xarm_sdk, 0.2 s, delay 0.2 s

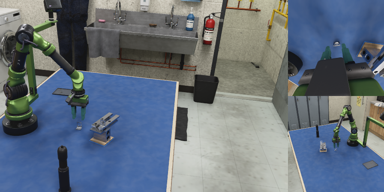R 294 67 68, -1 -1 -100, 100 0 -1, 38. Camera 770 -1210 832, -10 90 -42, 99 14 6
arm.set_servo_cartesian([293.9, 67.1, 68.1, -179.7, 0.6, 90.0])
arm.set_gripper_position(342)

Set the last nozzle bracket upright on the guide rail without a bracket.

arm.set_servo_cartesian([294.6, 68.0, 61.3, -180.2, 0.1, 89.9])
